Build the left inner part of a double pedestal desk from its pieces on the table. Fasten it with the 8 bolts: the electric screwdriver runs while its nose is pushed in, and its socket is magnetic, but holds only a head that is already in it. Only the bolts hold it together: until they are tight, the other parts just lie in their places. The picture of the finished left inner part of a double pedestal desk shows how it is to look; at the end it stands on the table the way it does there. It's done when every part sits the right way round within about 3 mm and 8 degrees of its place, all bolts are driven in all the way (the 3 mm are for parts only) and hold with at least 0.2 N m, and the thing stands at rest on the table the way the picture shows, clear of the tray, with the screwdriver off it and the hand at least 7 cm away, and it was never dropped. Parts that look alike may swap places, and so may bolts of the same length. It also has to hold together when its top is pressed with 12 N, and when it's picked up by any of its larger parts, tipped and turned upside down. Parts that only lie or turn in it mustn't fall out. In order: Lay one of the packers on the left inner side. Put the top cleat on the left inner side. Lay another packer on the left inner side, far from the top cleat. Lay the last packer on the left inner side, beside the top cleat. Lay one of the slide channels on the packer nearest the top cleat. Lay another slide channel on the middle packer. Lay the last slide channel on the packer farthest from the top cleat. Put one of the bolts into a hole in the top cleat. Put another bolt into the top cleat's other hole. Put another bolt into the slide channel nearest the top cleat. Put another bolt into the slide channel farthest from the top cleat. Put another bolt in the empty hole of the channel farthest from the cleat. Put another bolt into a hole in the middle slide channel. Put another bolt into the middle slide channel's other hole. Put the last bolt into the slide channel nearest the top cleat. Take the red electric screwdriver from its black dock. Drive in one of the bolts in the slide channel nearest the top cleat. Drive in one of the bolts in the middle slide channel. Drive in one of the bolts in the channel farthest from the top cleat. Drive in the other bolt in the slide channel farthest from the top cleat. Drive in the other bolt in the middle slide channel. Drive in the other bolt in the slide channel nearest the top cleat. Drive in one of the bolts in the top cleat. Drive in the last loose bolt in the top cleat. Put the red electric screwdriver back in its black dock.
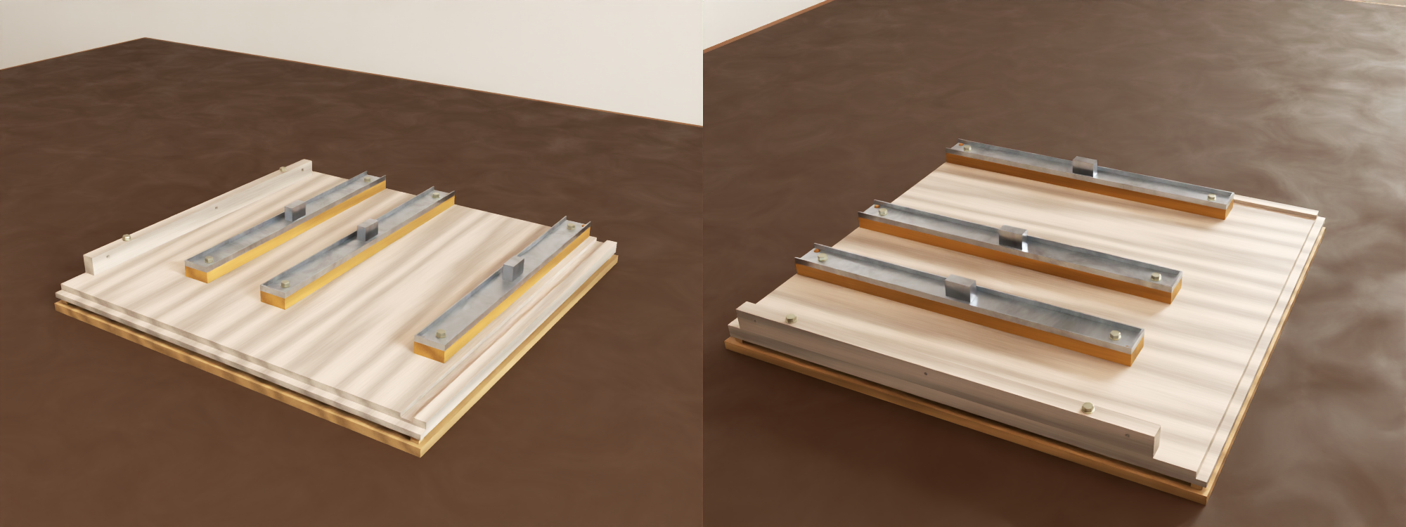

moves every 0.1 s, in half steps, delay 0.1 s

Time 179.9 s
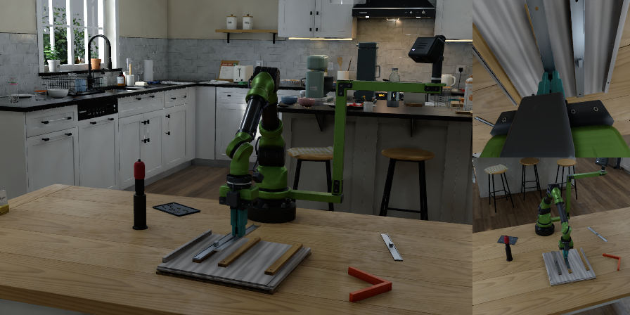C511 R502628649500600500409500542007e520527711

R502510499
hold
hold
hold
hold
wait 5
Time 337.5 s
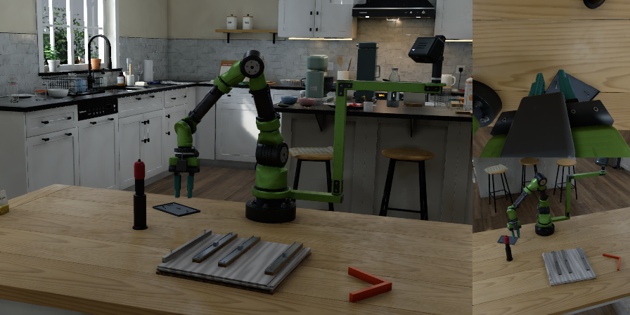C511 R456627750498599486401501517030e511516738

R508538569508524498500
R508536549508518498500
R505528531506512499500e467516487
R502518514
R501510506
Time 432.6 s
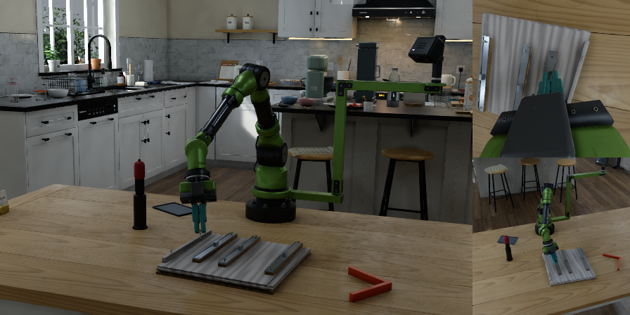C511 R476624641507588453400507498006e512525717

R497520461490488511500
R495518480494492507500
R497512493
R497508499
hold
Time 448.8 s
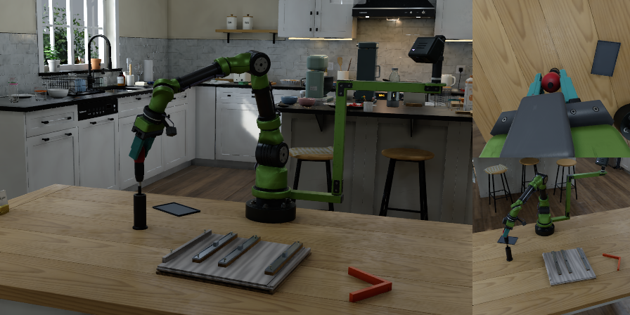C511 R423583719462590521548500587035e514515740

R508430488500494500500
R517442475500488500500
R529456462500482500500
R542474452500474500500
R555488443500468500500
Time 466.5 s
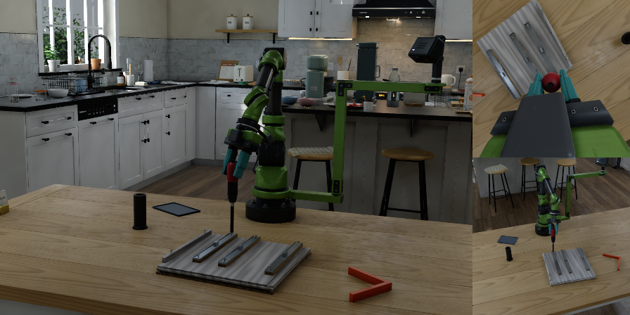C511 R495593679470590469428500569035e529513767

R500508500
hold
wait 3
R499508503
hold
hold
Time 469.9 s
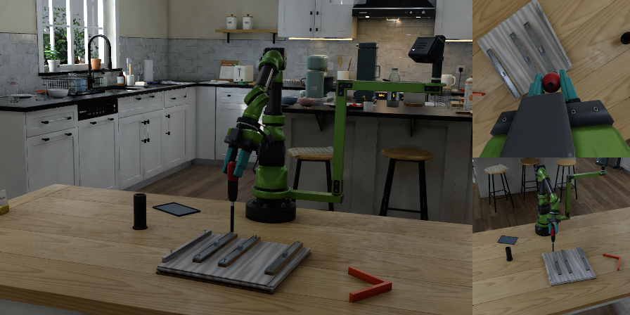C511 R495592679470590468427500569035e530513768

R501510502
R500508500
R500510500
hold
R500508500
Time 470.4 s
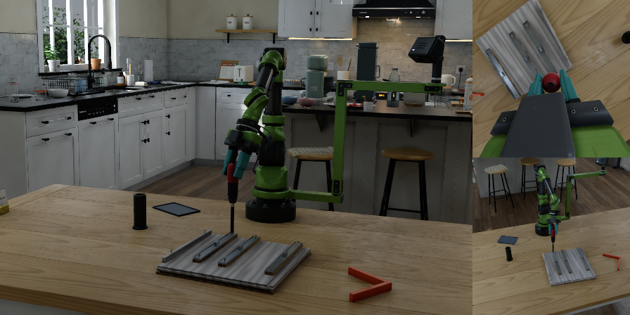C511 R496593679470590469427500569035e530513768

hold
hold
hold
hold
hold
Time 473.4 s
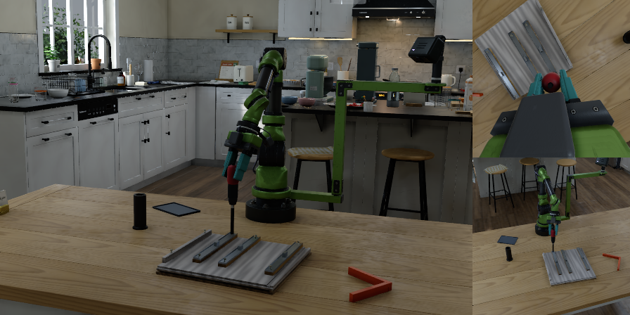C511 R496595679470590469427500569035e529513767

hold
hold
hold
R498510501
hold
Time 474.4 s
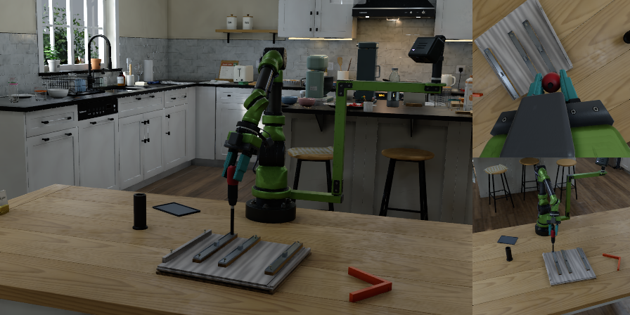C511 R495595679470590469427500569035e529513767

hold
hold
R498508501
hold
R500508500
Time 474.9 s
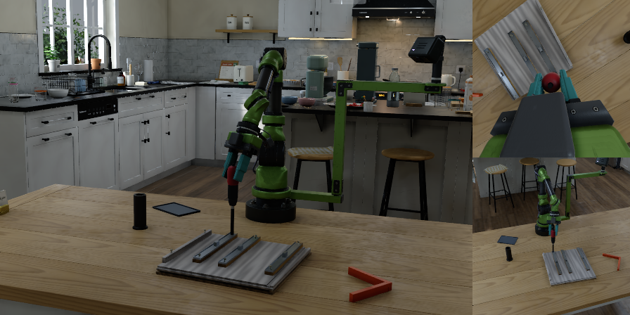C511 R495595679470590469427500569035e529513767

hold
hold
hold
hold
hold
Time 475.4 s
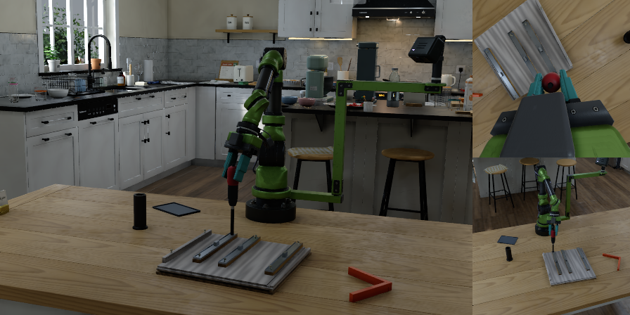C511 R496595679470590469427500569035e529513767

hold
hold
hold
hold
hold
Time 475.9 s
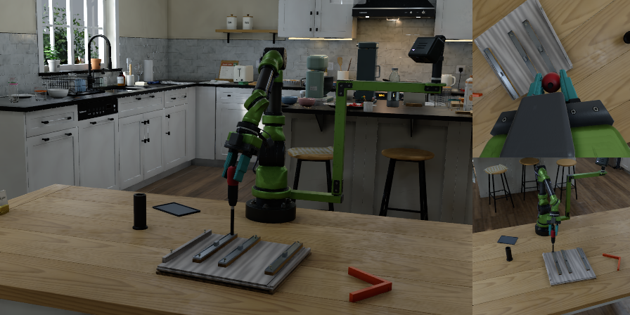C511 R496595679470590469427500569034e529513767

hold
hold
hold
hold
hold
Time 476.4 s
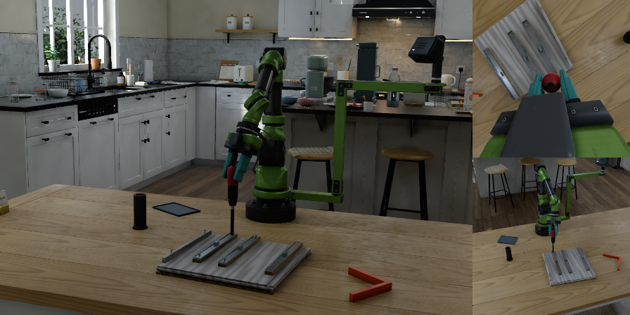C511 R496595679470590469427500569034e529513767

hold
R500498500
R500490500
R500484500
R500480500
R500484500
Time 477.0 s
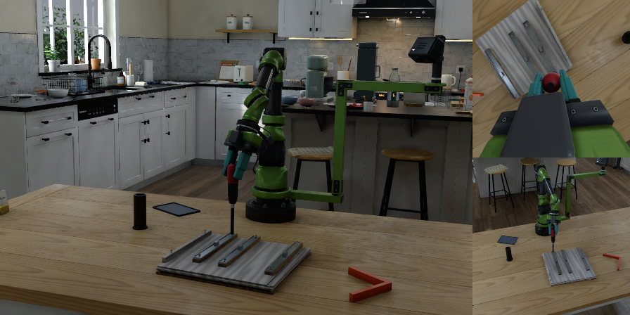C511 R496593679470590469428500569034e530513767

R500494500
hold
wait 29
R500496500
R500492500
R502486499500498500500
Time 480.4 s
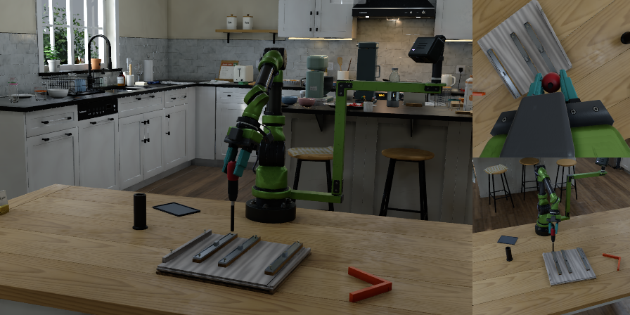C511 R496591679470590469428500569034e530513768

R509480496500496500500
R520476491500494500500
R532476487500488500500
R539476484500484500500
R546480481499482498500
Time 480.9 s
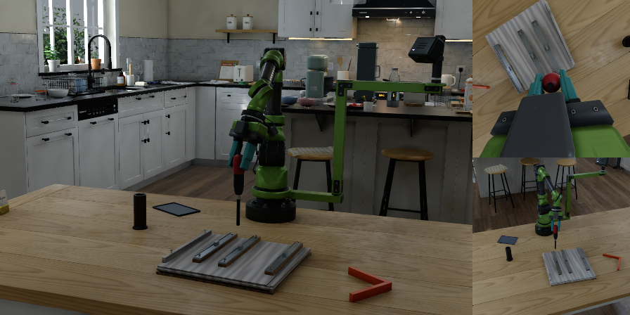C511 R502585676473590467422500562034e529513770

R550488479499482498500
R541496483500484500500
R528500489500488500500
R516500492
R507500497500496500500
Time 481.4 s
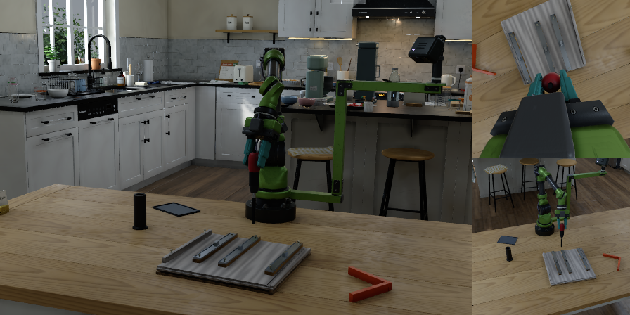C511 R511584672478590463415501552034e529513769

R503500501
hold
hold
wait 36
R501508497
R505522496
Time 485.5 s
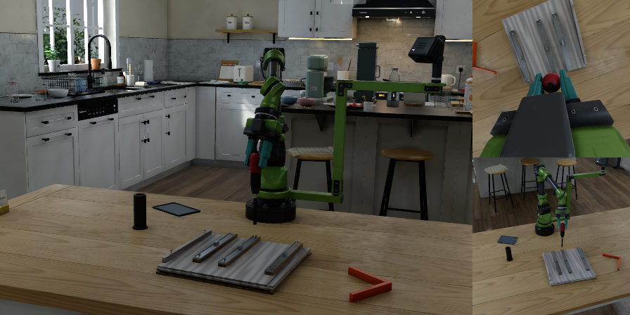C511 R512585672479590463414501551034e529513769

R505528496
R505524496
R504518498
R502512499
R500508500
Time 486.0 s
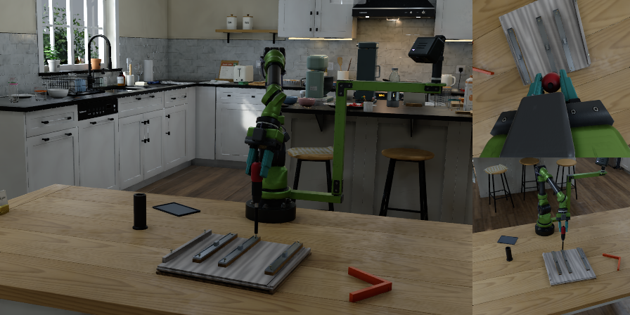C511 R513591671478590463414500551034e529512766

R500508500
R500506500
R500504500
hold
R499506503
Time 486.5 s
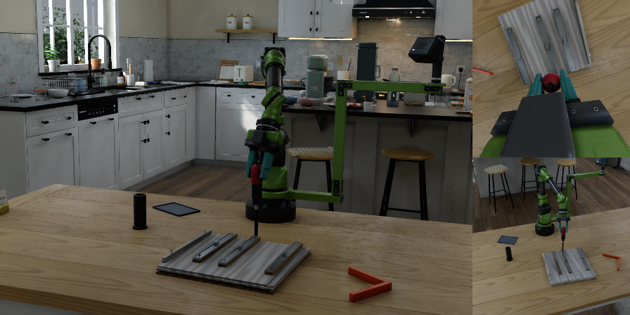C511 R513592671478590463414500551034e529512765

hold
R500506500
R500508500
hold
R501506502
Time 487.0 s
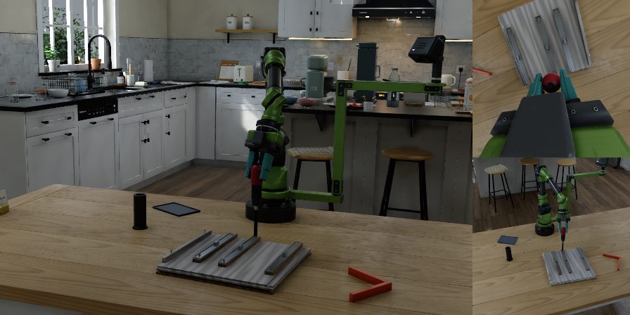C511 R512593671478590463414500551034e529512765

R501508502
hold
hold
hold
hold
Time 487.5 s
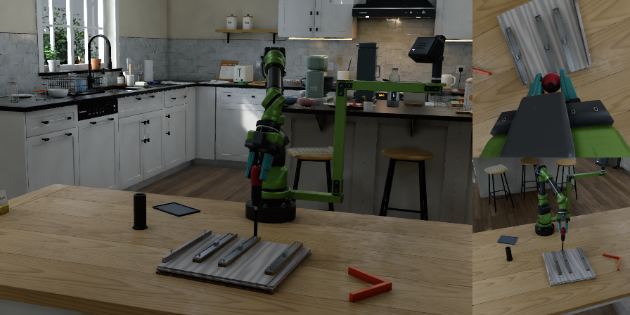C511 R512593671478590463414500551034e529512765

hold
Re512500497
hold
R500506500
hold
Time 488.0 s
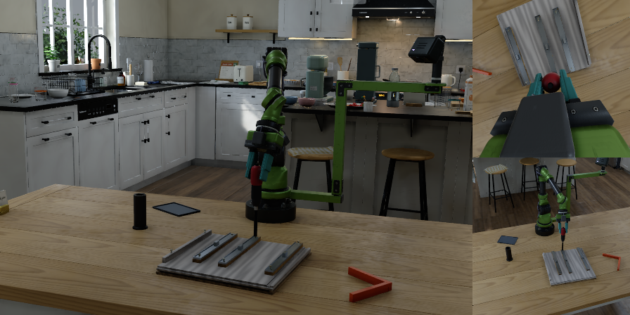C511 R512593671478590463414500551034e531512765

R500508500
hold
hold
R498506501
R498508501
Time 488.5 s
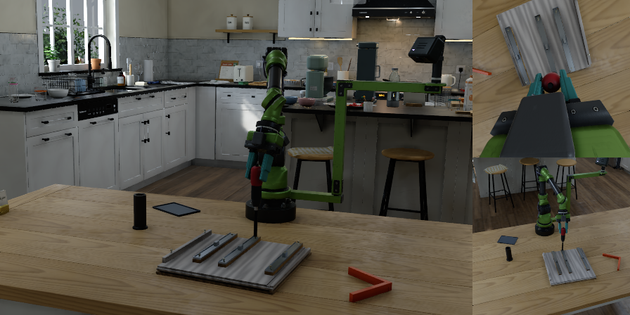C511 R512594671478590463414500551034e531512765

hold
R498506501
hold
hold
hold
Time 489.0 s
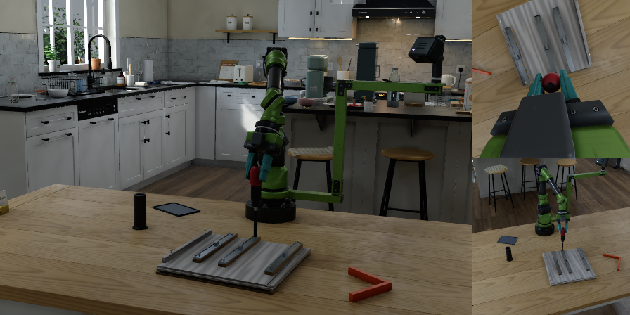C511 R512594672479591463414500551034e531512765

hold
hold
hold
hold
hold
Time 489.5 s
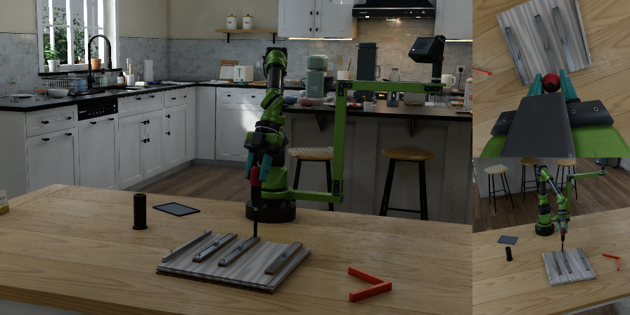C511 R512594672479591463414500551034e531512765

hold
hold
hold
hold
hold
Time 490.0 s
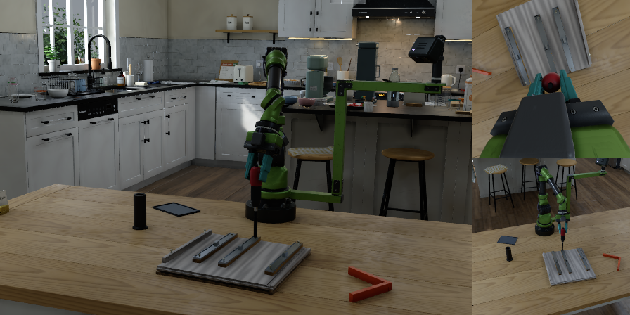C511 R512594672479591463414500551034e530512765

R500506500
R500508500
hold
hold
hold
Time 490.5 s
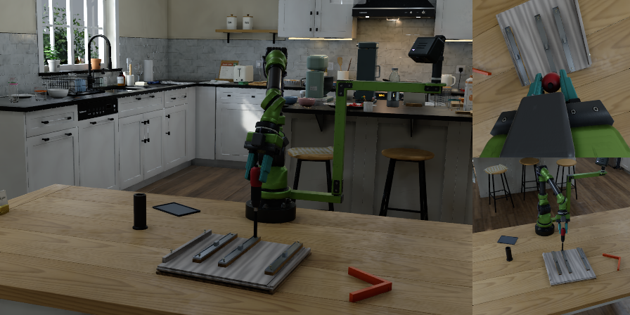C511 R512594671478591463414500551034e530512764

R499508503
hold
hold
R500508500
hold
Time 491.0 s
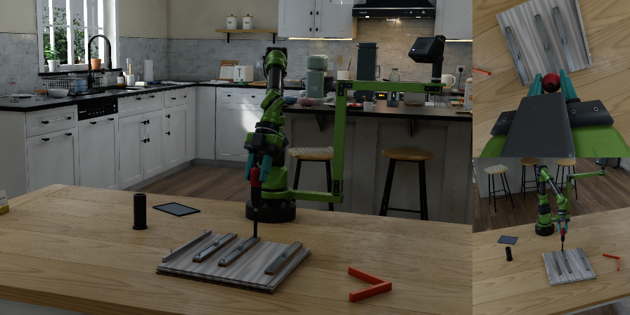C511 R512594672478590463414500551034e531512765

hold
R498508501
hold
hold
R500508500
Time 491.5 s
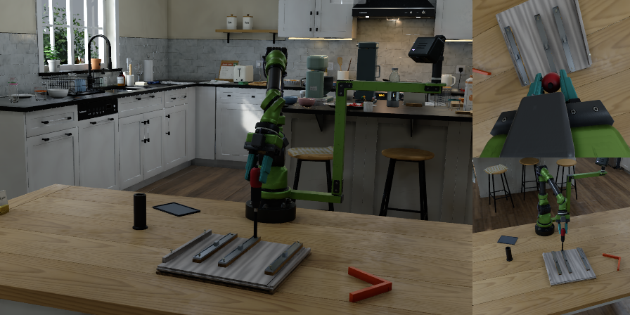C511 R512595672479590463414500551034e530512764

hold
R500508500
R498510501
hold
hold
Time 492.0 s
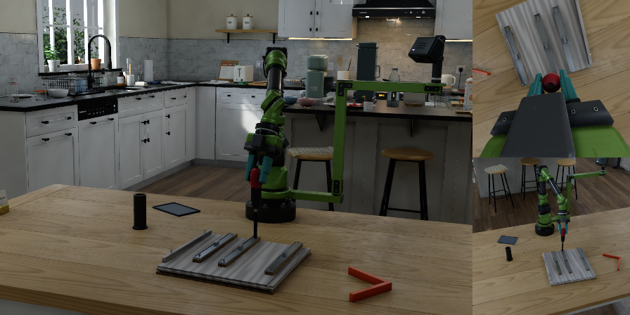C511 R512595671479591463414500551034e530512764

hold
hold
hold
hold
hold
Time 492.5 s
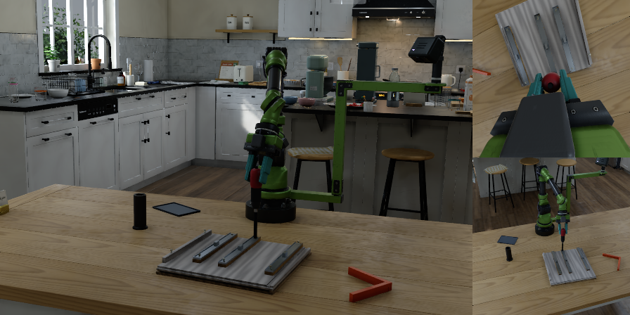C511 R512595671479591463414500551034e530512764

hold
R501508502
R500510500
hold
R498508501
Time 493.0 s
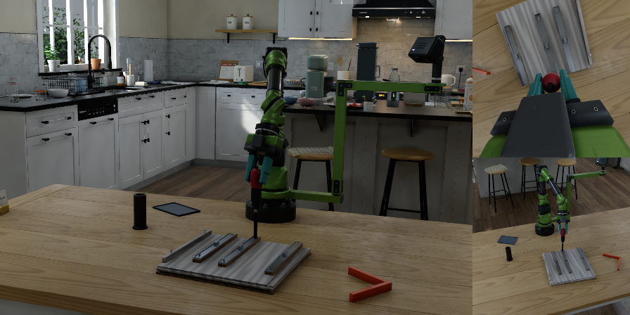C511 R512595671479590463413500550034e530512764

hold
hold
hold
hold
hold
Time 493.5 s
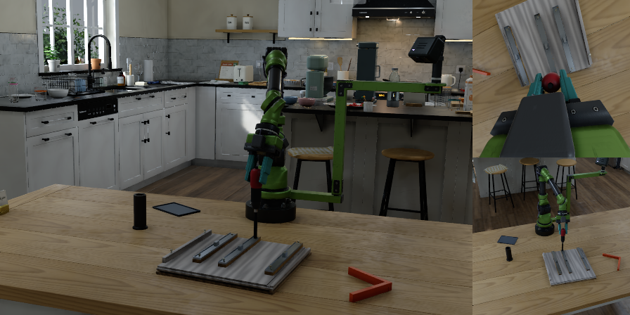C511 R512595672478590463414500551034e530512764

hold
hold
hold
R498506501
R498498501
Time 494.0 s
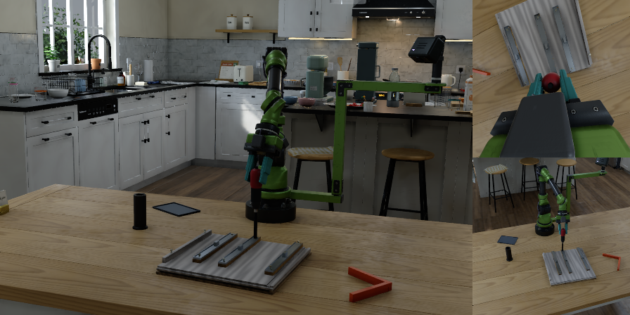C511 R512595672478590463414500551034e530512764

R500488500
R500484500
R500480500
hold
hold
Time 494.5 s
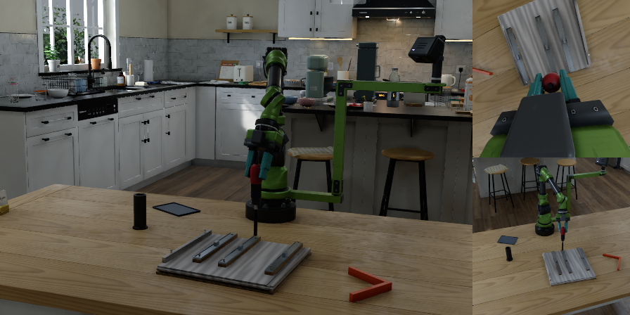C511 R512592672479590463414500551034e531512765

hold
hold
Re514500498
hold
R500494500
R503490501
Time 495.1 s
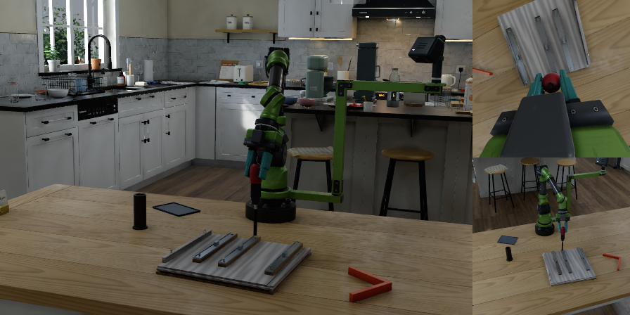C511 R512592672479591463414500551034e532512765

R504486498500498500500
R511480495500494500500
R524476491500486500500
R533476487500478500500
R544476480500470500500
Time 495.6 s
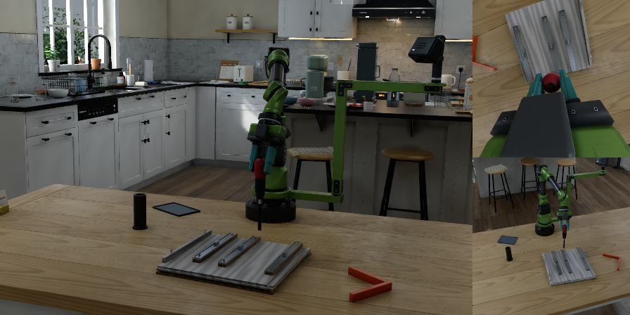C511 R517587670482591461409500542034e532513767

R557478476500464500500
R567484473500460500500
R571490472499458498500
R564494472499460498500
R557498476500464500500
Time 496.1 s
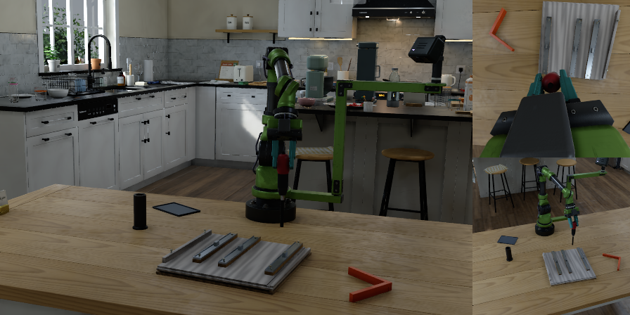C511 R532583663497591458401501510034e531512764

R547502483500470500500
R536502488500476500500
R521504493500484500500
R509504496
R504502498499498498500
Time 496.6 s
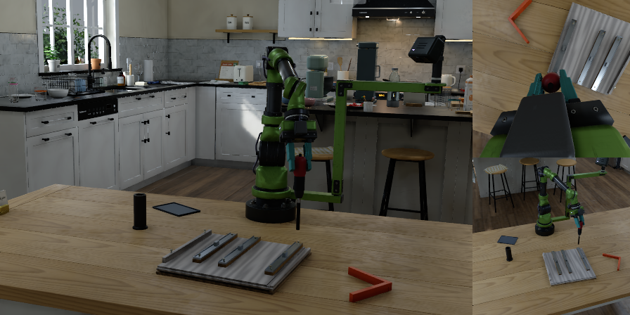C511 R542584659506591458401501487034e530512758

hold
R500498500500500500500
hold
hold
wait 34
R500504500
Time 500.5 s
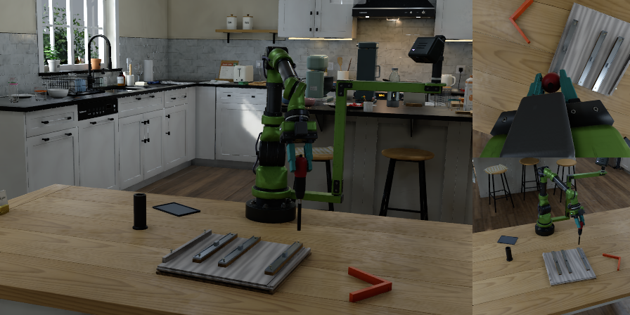C511 R542584659507591458401501487034e530512758

R500518500
R500528500
R500526500
R500520500
R500516500
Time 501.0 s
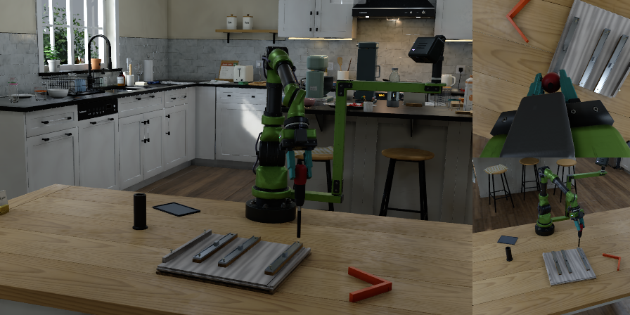C511 R542591659507591458401501487034e530512756

R500510500
R500506500
R500506500
R500504500
R500504500
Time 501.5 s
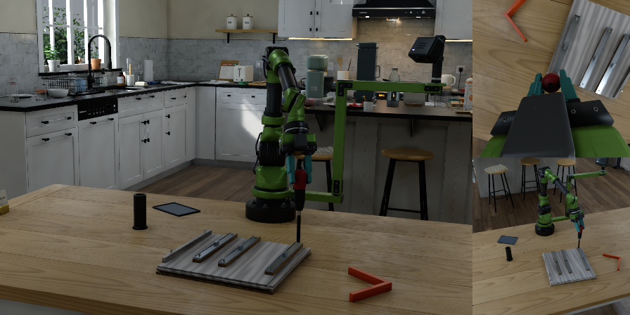C511 R542593659506591458401501487034e530512755

hold
R501506502
hold
hold
R500506500
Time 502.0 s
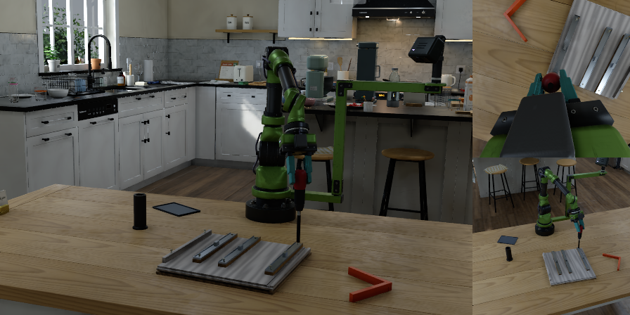C511 R542593659506591458401501487034e530512755

R500508500
hold
R501508502
hold
hold
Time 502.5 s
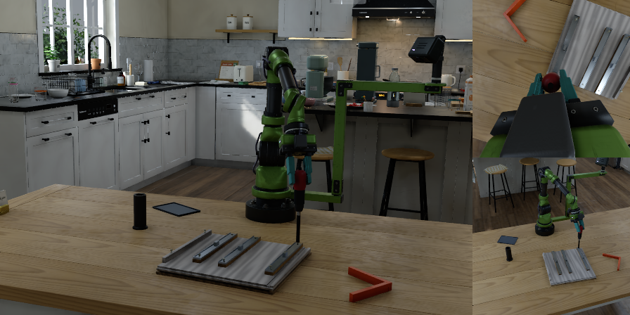C511 R542593659506591458401500487034e530512755

hold
hold
hold
hold
hold
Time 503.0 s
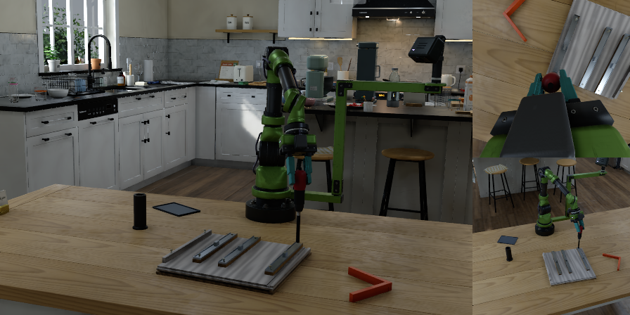C511 R542593659506591458401500487034e530512755

hold
R500508500
hold
R500508500
hold
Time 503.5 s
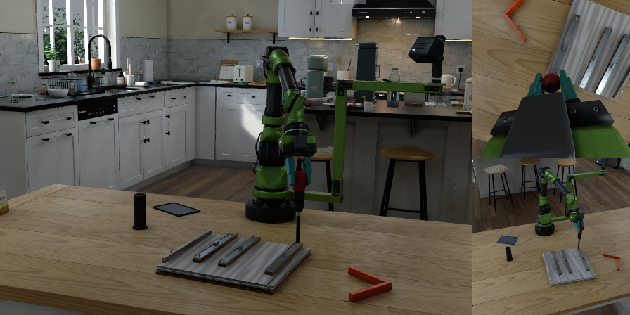C511 R542594659506591458401501487034e530512754

R500508500
hold
R498508501
hold
R500510500
